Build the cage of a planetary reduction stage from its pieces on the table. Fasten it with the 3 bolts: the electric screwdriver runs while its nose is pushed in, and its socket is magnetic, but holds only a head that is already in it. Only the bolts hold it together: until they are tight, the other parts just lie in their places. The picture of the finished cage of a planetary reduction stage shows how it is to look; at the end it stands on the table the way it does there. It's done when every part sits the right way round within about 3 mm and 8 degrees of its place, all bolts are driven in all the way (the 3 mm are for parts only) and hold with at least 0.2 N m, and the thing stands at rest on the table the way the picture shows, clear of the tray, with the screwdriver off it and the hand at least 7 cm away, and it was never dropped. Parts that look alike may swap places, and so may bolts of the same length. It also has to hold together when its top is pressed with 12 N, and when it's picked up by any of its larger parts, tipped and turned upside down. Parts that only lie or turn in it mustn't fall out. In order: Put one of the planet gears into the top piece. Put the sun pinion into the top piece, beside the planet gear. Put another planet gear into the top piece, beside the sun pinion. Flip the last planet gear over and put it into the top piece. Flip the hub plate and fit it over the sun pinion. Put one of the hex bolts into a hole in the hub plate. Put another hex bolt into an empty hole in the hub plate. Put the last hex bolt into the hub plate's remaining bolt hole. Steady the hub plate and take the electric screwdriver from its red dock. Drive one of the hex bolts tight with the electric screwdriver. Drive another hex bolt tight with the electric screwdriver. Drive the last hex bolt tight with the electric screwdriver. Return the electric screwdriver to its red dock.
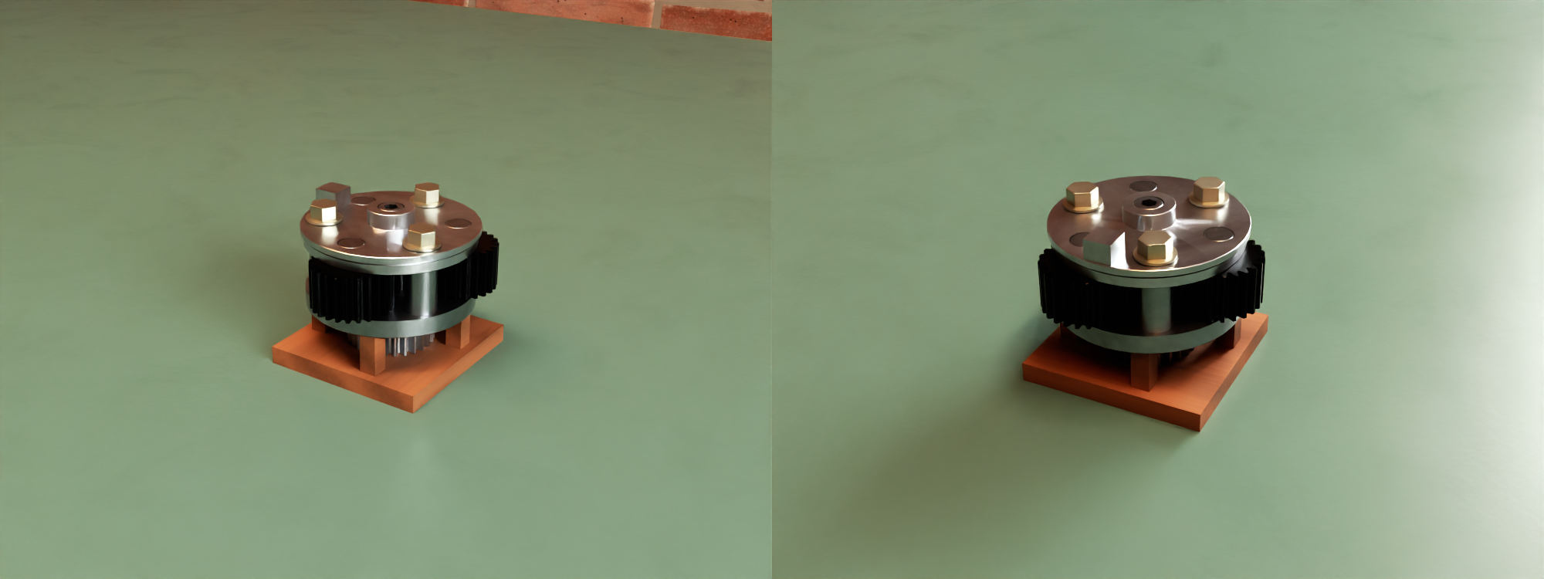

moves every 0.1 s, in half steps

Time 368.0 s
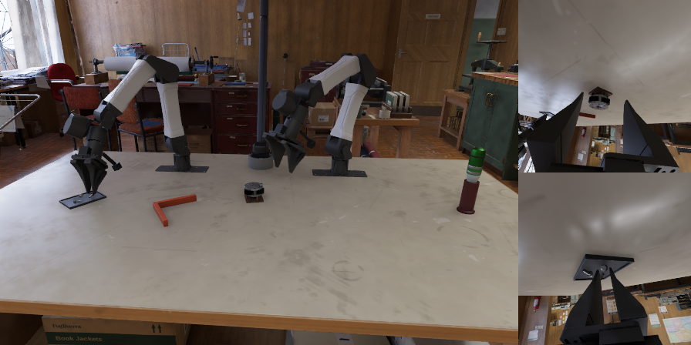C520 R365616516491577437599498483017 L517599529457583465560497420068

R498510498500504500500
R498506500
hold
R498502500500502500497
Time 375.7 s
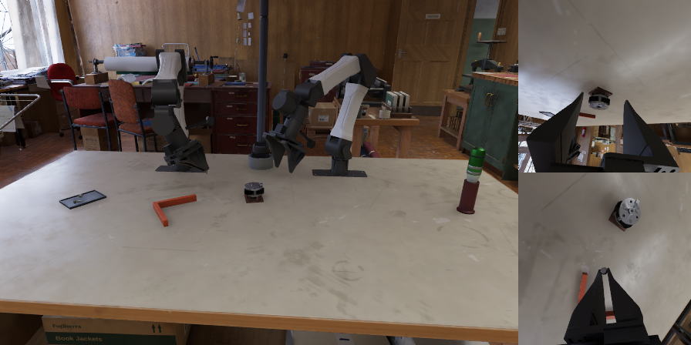C520 R461593509541591497569467436011 L517599529457583465560497420068

R608504496534508503500
R608506496535510507500
R606510496533512510500
R600512494531512512500
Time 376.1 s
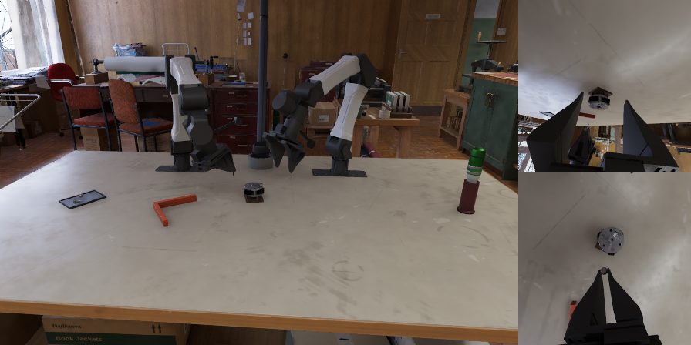C520 R481595508538591514565484426011 L517599529457583465560497420068

R586514496527512512500
R568516497521510512500
R552516498515508511500
R534512497511506507500
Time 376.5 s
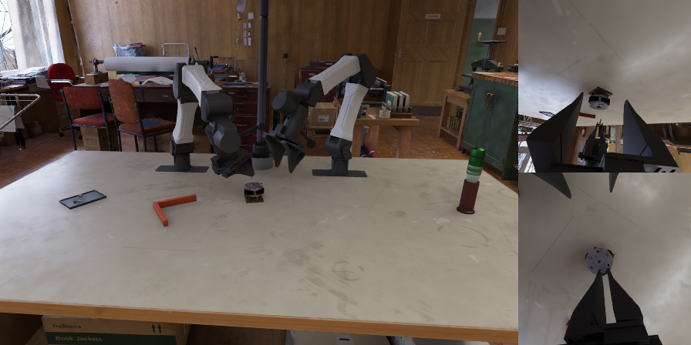C520 R493597507533591523561498421011 L517599529457583465560497420068

R520508498506504506500
hold
hold
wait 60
R500504500502502502500
